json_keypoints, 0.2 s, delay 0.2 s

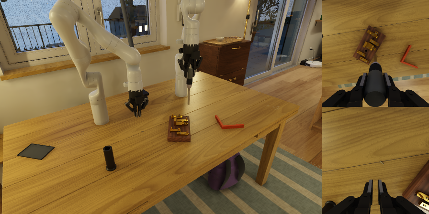R 329 -201 144, -1 0 -100, 18 98 -1, 9. L 453 53 348, 2 -2 -100, 16 99 -1, 31. Camera 1186 -616 687, -73 49 -48, 57 82 -3
{"right": {"points": [330.3, -200.8, 264.3, 326.4, -215.6, 144.4, 331.7, -186.8, 144.2]}, "left": {"points": [451.6, 54.7, 467.9, 457.5, 77.9, 347.6, 449.5, 27.6, 348.3]}}

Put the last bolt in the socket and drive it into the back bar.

{"right": {"points": [329.1, -183.6, 243.3, 332.5, -198.4, 123.4, 324.6, -169.8, 123.3]}, "left": {"points": [451.6, 54.8, 468.6, 455.0, 62.6, 348.5, 451.9, 42.9, 348.8]}}
